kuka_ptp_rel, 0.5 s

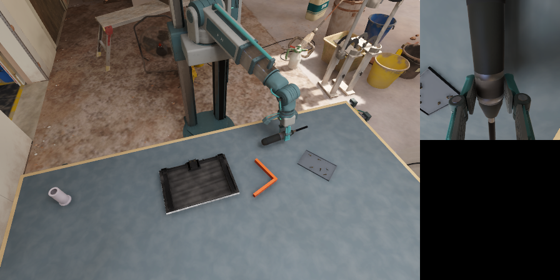R joints -20 77 60 60 3 -67 -71, 615 218 65, 15 11 -98, -99 1 -15, 34. Torso joints 690. Base. Camera 1177 -277 909, -59 14 -79, 27 96 -3

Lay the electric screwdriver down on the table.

PTP_REL {A1 -6.42, A2 -1.03, A3 14.2, A4 14.2, A5 -4.14, A6 -6.64, A7 -14.35}
GRIP(0.0)
